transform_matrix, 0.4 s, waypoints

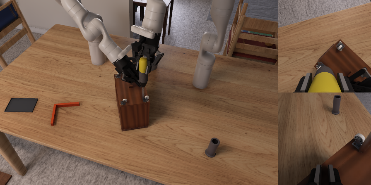R 373 53 208, 13 73 -67, 98 -18 0, 9. L 452 97 373, 29 -9 -95, -28 -96 1, 37. Camera 1150 309 967, -67 -22 -71, -32 95 1
right matrix: 0.118 0.984 0.132 0.373 0.655 -0.177 0.734 0.053 0.746 0.000 -0.666 0.208; gripper: 0.009
left matrix: 0.916 -0.278 0.288 0.452 -0.263 -0.960 -0.092 0.097 0.302 0.008 -0.953 0.373; gripper: 0.037

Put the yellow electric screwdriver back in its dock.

right matrix: 0.120 0.984 0.129 0.373 0.659 -0.176 0.731 0.053 0.743 -0.002 -0.670 0.208; gripper: 0.010
left matrix: 0.930 -0.226 0.289 0.455 -0.214 -0.974 -0.073 0.115 0.298 0.007 -0.955 0.407; gripper: 0.025
